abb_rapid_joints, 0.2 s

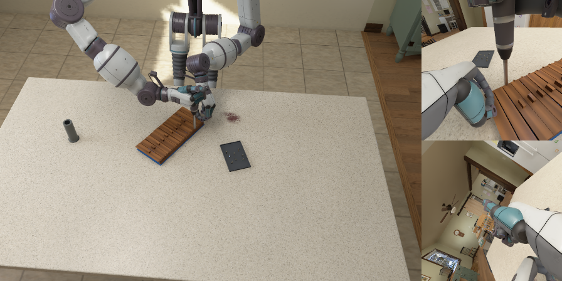R joints 87 32 -127 96 -128 -44 -71, 509 111 242, -57 82 7, 82 57 -4, 0, tips 87 116 98, 32 50 87, 7 48 80. L joints 2 12 -31 119 -27 -81 88, 497 71 28, 27 -26 -93, -66 -75 1, 0, tips 24 -51 132, 28 -65 135, 9 -54 87. Torso joints 560. Base. Camera 1721 210 1376, -63 -4 -77, -8 100 1
T_ROB_R: MoveAbsJ [87.2,32.2,-126.9,96.3,-128.5,-43.8,-70.8], vmax, fine, tool0;
T_ROB_R: g_MoveTo 0.0;
T_ROB_R: Set_thumb [86.5,116.2,98.3];
T_ROB_R: Set_index [31.5,50.1,86.6];
T_ROB_R: Set_middle [6.9,48.3,79.7];
T_ROB_L: MoveAbsJ [1.6,12.1,-30.7,118.5,-27.0,-81.0,87.7], vmax, fine, tool0;
T_ROB_L: g_MoveTo 0.0;
T_ROB_L: Set_thumb [24.4,-50.5,132.2];
T_ROB_L: Set_index [27.8,-65.2,135.1];
T_ROB_L: Set_middle [9.0,-54.3,87.1];
Set_torso [559.7];
Set_base [0.0,0.0,0.0];

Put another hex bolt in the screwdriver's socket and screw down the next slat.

T_ROB_R: MoveAbsJ [87.8,32.4,-127.0,96.8,-128.4,-43.2,-70.3], vmax, fine, tool0;
T_ROB_R: Set_thumb [83.4,118.2,98.3];
T_ROB_R: Set_index [32.0,50.6,83.0];
T_ROB_R: Set_middle [6.9,49.4,76.0];
T_ROB_L: MoveAbsJ [1.7,12.1,-30.7,118.2,-26.9,-80.7,87.8], vmax, fine, tool0;
T_ROB_L: Set_thumb [24.3,-50.8,133.4];
T_ROB_L: Set_index [27.6,-64.2,134.7];
T_ROB_L: Set_middle [8.9,-54.2,87.8];
Set_base [0.1,-0.2,0.0];
